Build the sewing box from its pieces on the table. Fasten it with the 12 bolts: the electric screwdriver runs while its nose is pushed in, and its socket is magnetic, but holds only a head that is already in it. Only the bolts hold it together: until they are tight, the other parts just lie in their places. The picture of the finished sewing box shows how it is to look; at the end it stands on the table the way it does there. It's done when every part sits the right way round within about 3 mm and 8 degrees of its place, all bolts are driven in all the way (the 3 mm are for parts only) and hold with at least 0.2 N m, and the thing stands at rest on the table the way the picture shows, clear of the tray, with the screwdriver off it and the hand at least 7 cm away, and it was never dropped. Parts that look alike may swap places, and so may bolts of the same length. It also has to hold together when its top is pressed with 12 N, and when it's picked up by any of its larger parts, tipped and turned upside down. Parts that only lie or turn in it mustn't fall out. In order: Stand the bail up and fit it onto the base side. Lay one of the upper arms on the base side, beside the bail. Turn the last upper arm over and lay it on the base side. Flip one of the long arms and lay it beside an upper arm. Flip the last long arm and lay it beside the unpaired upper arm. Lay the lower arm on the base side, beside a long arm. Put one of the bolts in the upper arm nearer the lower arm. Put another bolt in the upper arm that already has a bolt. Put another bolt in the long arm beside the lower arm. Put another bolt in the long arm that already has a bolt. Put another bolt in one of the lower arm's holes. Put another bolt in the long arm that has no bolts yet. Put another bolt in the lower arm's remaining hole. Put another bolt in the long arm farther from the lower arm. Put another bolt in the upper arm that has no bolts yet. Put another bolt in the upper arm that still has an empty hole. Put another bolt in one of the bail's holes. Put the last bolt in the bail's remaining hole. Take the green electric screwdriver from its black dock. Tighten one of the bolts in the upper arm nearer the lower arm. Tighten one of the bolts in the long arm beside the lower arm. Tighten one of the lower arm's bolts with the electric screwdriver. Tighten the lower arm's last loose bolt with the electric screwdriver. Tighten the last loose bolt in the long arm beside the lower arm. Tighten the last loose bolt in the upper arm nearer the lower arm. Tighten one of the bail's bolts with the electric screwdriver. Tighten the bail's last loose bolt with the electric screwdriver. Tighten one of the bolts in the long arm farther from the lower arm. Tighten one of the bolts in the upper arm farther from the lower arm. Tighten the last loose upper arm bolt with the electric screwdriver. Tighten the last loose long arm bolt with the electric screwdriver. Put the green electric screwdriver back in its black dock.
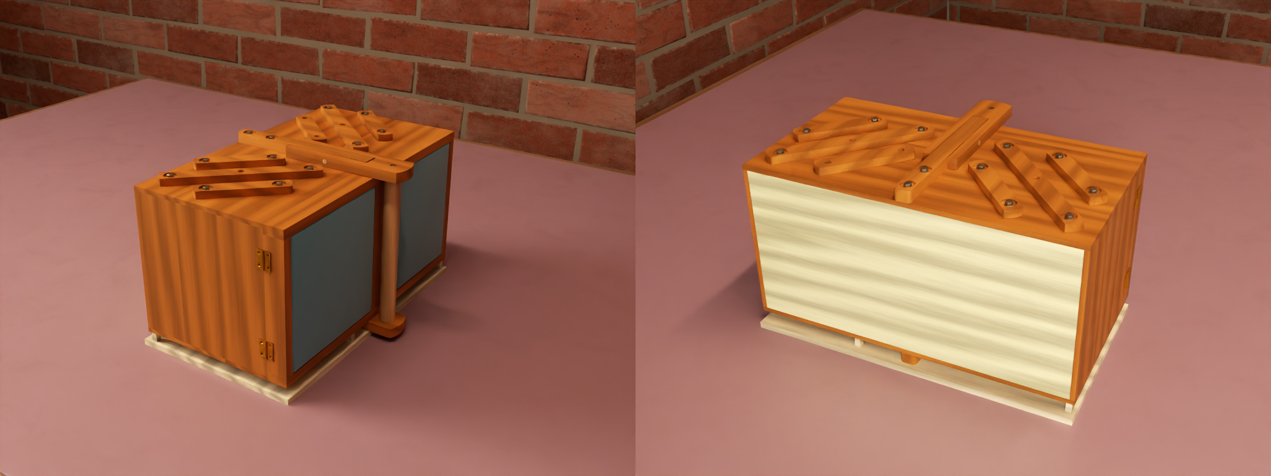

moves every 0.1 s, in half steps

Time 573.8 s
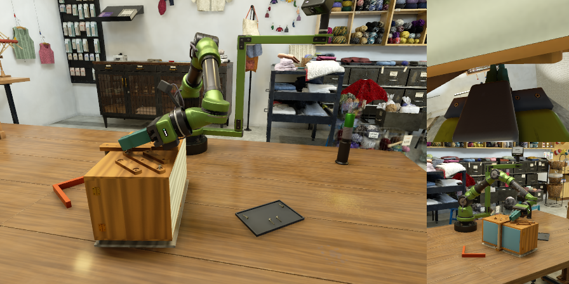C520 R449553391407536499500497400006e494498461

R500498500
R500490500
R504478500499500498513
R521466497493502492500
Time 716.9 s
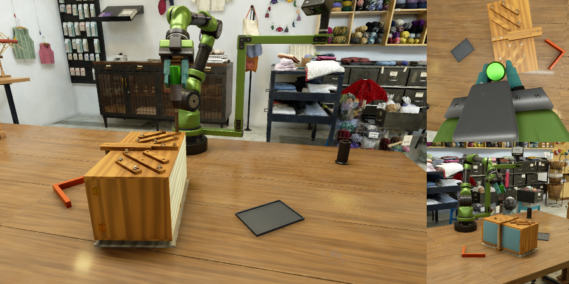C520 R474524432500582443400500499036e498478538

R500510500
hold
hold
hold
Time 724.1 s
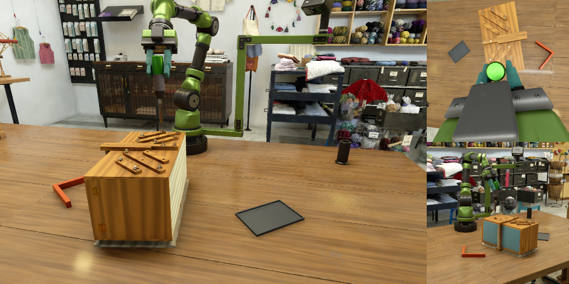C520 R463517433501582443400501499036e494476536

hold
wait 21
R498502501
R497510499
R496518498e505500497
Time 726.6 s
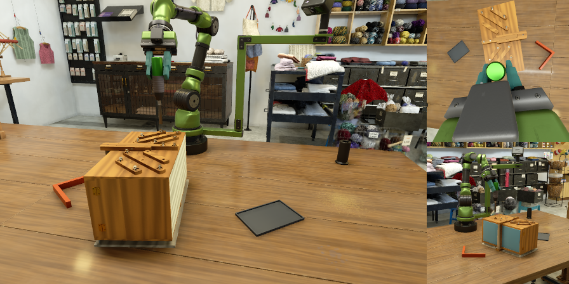C520 R462519433501582443400501499036e494476536

R497518499
R498514501
R500510500
R502506499
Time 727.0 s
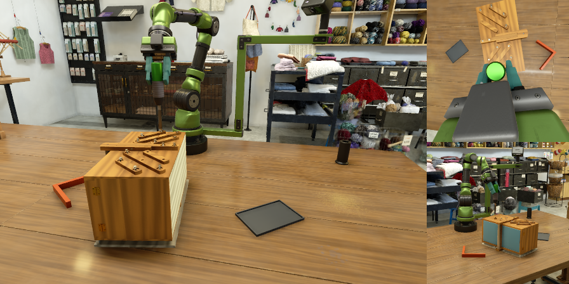C520 R462522433501582443400501500036e494476536

R503504501
R504502502
R504500502
R503500501
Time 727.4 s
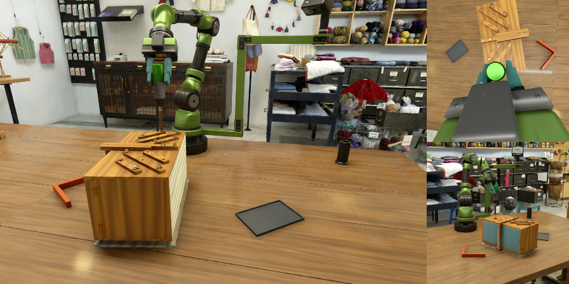C520 R463523433501582443400501500036e495476536

R503502501
R500506500
R500508500
R498510501
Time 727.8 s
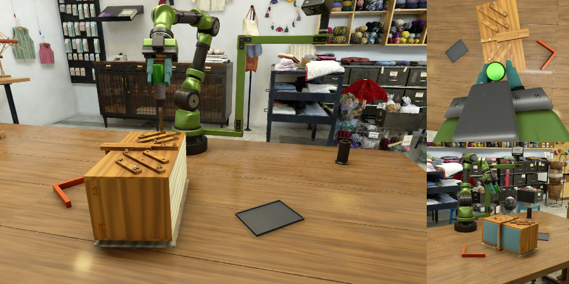C520 R463523433501582443400501500036e495476536

hold
R500508500
R500508500
hold
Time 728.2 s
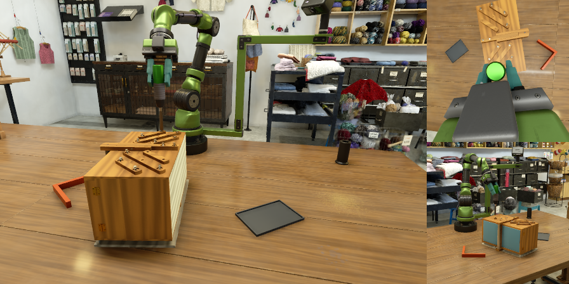C520 R463523433501582443400501500036e495476536

hold
hold
hold
hold
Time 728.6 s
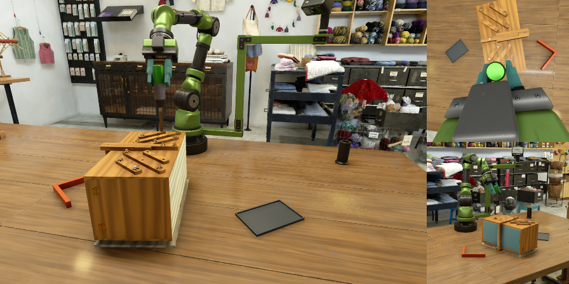C520 R463523433501582443400501500036e495476536

hold
hold
R500508500
hold
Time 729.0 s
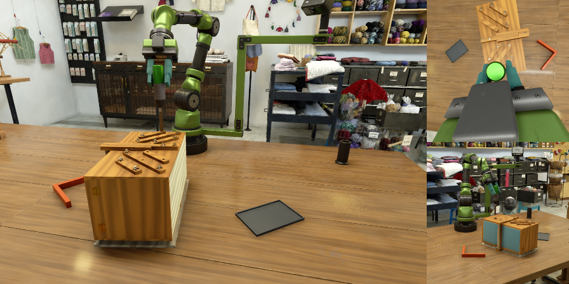C520 R463524433501582443400501499036e495476536

hold
R498508501
R498510501
hold
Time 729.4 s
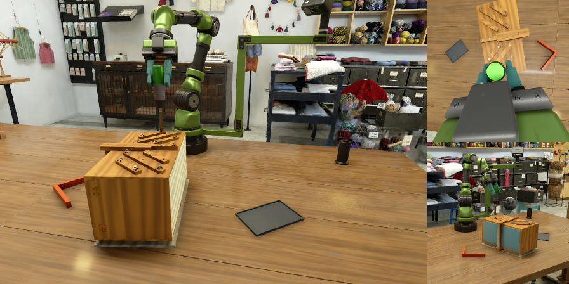C520 R462524433501582443400501499036e495476536

hold
hold
hold
hold
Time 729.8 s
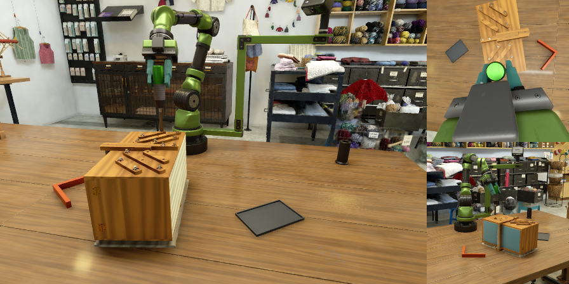C520 R463524433501582443400501499036e495476536

R499510498
hold
hold
hold
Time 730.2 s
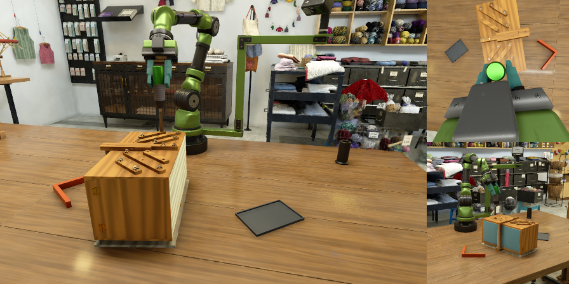C520 R463524433501582443400501499036e495476536

hold
hold
hold
hold
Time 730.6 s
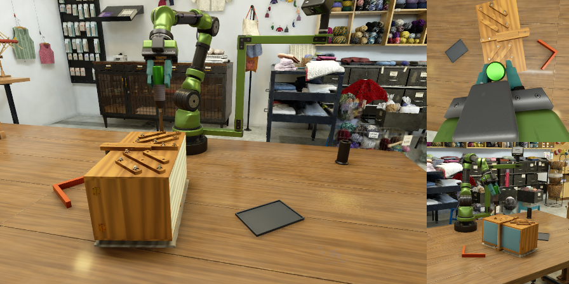C520 R463524433501582443400501499036e495476536

R498510501
R498512501
hold
R500510500
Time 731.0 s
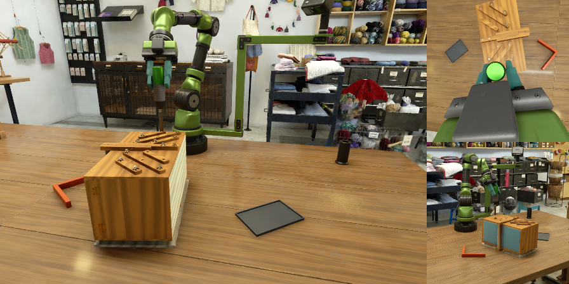C520 R462525433501582443400501499036e495476536

hold
hold
hold
hold
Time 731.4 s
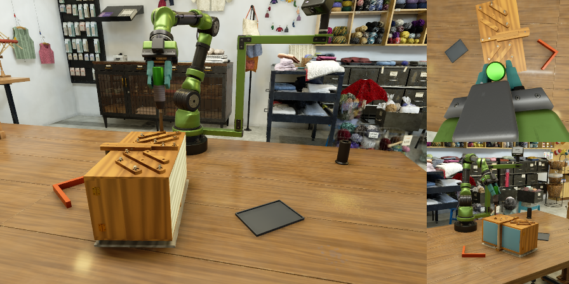C520 R463525433501582443400501499036e495476536

hold
hold
hold
hold
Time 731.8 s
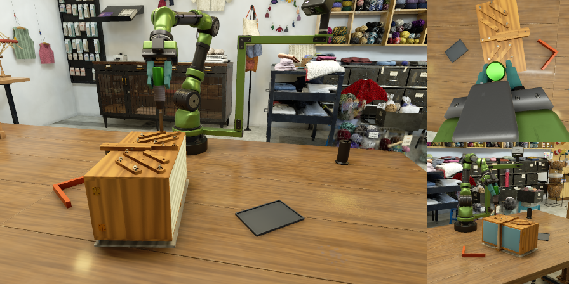C520 R463525433501582443400501499036e495476536

hold
R500510500
hold
hold
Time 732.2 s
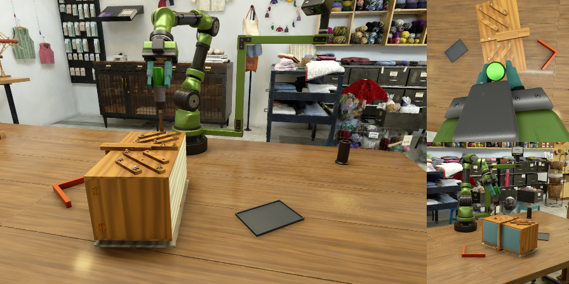C520 R463525433501582443400501499036e495476536

hold
hold
hold
hold
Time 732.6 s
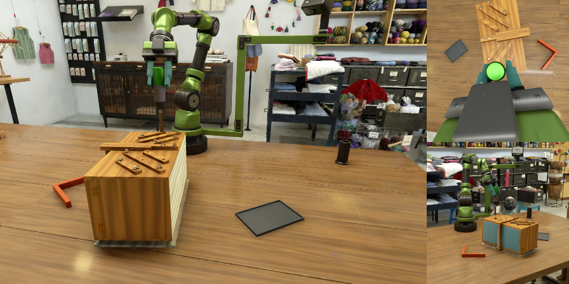C520 R463525433501582443400501499036e495476536

hold
hold
hold
hold
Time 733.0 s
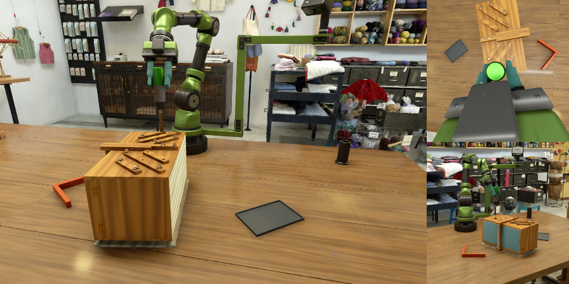C520 R463525433501582443400501499036e495476536

hold
hold
hold
R498508501
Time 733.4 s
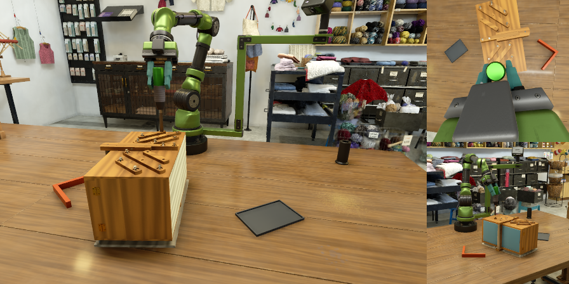C520 R463525433501582443400501499036e495476536

hold
R498510501
hold
hold
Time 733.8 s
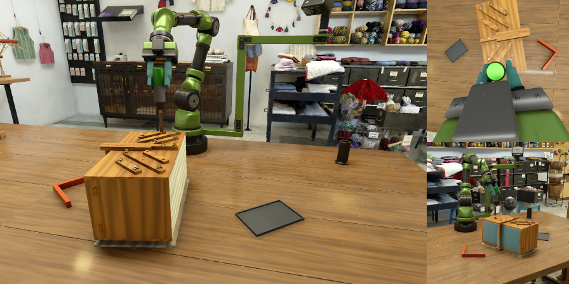C520 R462525433501582443400501499036e495476536

hold
hold
hold
hold
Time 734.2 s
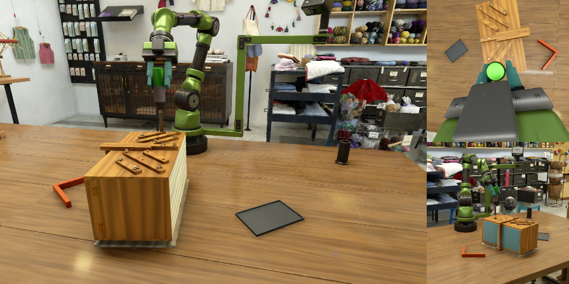C520 R462525433501582443400501499036e495476536

hold
hold
hold
hold
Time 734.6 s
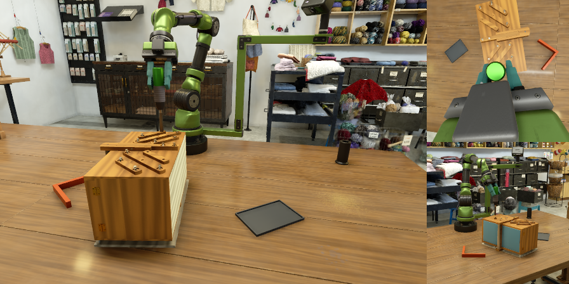C520 R462525433501582443400501499036e495476536

hold
hold
hold
hold
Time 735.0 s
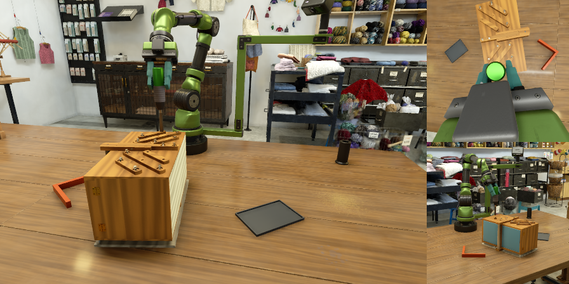C520 R462525433501582443400501500036e495476536

R500502500
R498492501
R498486501
R498482501
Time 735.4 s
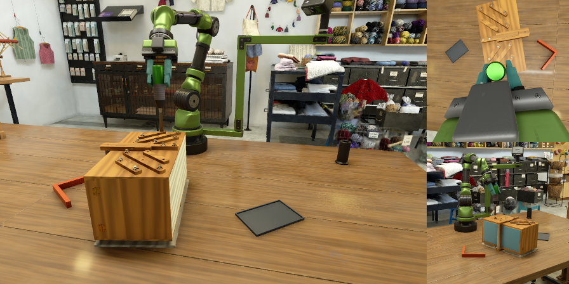C520 R462523433501582443400501499036e495476536

R494472497
R488462486
R476460475
R463466464
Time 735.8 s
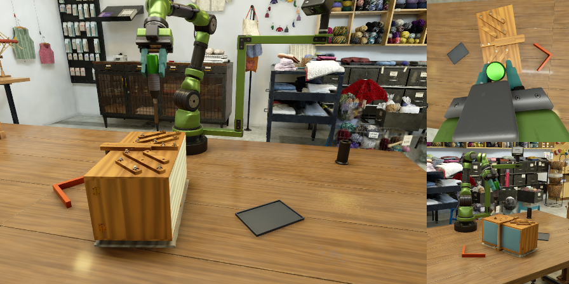C520 R459516429501583444400501499036e492475533

R459482461
R462496466
R472508475
R484516484
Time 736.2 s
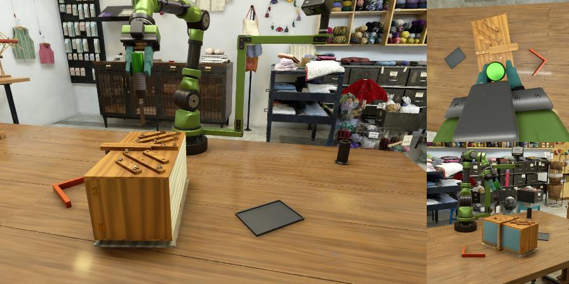C520 R451516423501582443400501499036e485472525

R493514492
hold
hold
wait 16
R499508498
